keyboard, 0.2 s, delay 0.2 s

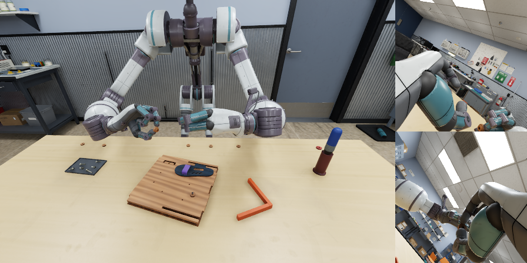R -153 305 524, 82 32 -48, 46 -87 21, 4, tips 25 39 134, 27 73 135, 8 55 81. L -47 242 455, -92 22 33, 39 41 82, 19, tips 24 -31 133, 26 -85 135, 9 -55 93. Base. Camera 550, -2 52 85, 100 3 0

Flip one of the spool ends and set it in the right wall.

R> d20 r14 s21 k4 q2 l4 x4 L> a9 f7 s2 e2 j5
